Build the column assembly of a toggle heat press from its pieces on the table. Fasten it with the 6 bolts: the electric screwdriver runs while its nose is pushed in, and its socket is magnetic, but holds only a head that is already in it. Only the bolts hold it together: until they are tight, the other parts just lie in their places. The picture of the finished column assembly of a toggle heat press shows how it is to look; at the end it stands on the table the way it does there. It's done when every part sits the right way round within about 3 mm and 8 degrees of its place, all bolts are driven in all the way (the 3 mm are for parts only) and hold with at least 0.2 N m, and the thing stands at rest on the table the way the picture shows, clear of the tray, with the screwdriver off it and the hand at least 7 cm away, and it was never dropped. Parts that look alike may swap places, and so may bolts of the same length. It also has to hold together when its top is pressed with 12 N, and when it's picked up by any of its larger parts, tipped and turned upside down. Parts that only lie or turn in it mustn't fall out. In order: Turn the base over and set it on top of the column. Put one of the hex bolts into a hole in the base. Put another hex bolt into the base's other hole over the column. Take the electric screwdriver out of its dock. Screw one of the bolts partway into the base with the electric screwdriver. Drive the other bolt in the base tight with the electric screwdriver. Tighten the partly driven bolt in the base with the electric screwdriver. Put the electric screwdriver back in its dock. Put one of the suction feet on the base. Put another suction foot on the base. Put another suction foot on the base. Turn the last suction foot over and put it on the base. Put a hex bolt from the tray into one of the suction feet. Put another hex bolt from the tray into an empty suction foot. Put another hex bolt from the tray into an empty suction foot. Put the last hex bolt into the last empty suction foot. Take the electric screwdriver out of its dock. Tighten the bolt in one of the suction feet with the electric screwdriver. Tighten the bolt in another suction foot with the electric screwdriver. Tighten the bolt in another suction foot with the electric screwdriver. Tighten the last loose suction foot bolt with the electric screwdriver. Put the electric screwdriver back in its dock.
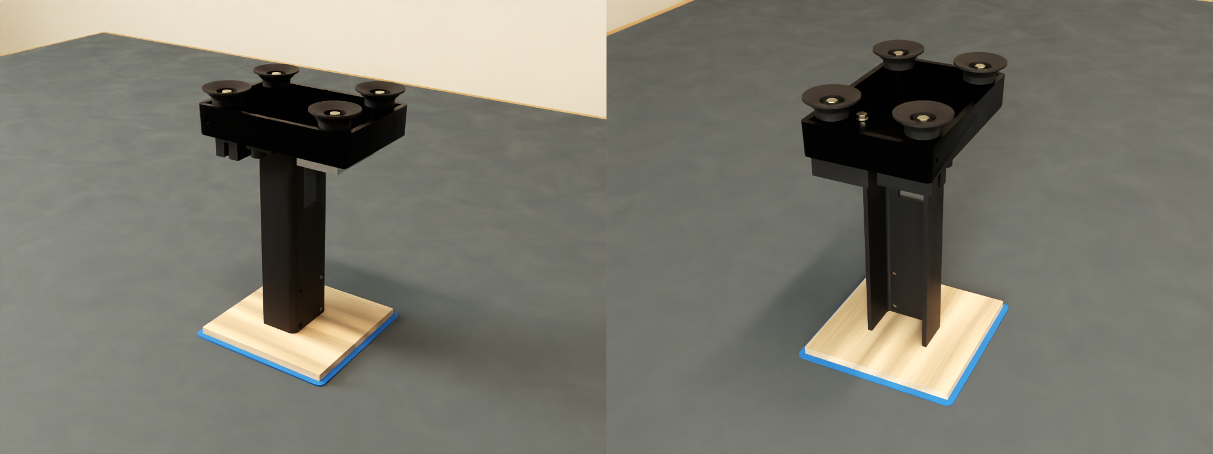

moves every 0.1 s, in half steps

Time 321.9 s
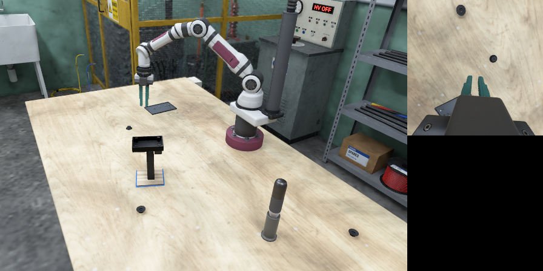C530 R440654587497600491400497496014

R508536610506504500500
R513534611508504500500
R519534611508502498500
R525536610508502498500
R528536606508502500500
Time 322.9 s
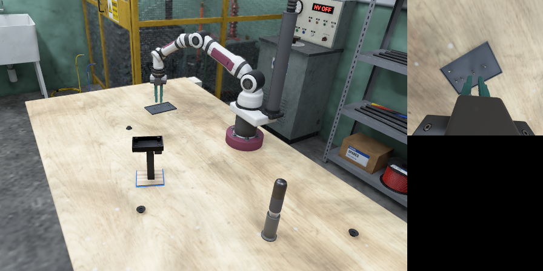C530 R451671636499600499400499500014

R502526506
R501514502502500499500
hold
hold
hold
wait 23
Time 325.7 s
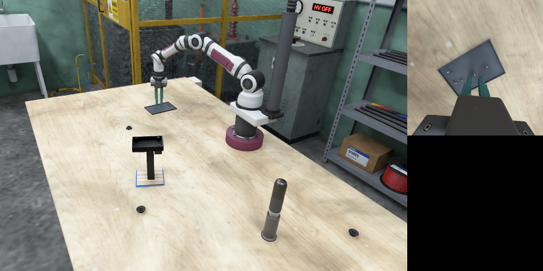C530 R451674636499600500400499500014

R500500500502496499500
R502498501506490500500
R507498504515480500500
R512496507527464498500
R517496507535448498500
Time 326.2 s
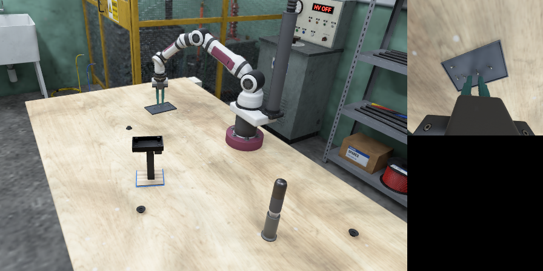C530 R453673637498599515402501480014

R517494509535436500500
R517494509535432504500
R516492506530432508500
R515492502522432512500
R515494500515436516500
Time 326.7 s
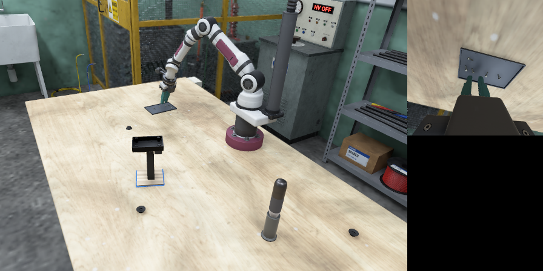C530 R458672638475591533431508428014

R516494497510440520500
R516494497507444523500
R515496495502446527500
R514496492498448530500
R516494489495448533500
